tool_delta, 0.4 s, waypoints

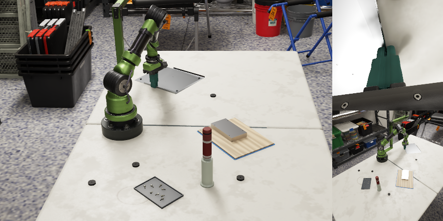R -99 1006 2159, 0 100 0, -65 0 -76, 2. Camera 1019, -2 47 88, 100 4 0

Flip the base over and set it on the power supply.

R499501492495501501499
